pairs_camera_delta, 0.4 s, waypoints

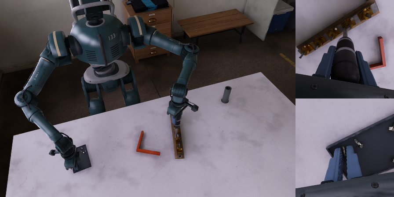R -377 359 1219, 6 69 72, -15 -70 69, 9. L 149 105 1185, 3 68 73, -68 55 -48, 33. Base. Camera 1123, -5 -69 -72

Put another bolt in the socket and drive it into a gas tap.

R: position x=+2 y=+0 z=+0 rotation rx=+0.0 ry=+0.0 rz=+0.0 grip=-1 | L: position x=+0 y=+3 z=+4 rotation rx=-0.1 ry=+0.0 rz=+0.1 grip=-33 | base forward=+0 left=+0 turn_left=+0.0
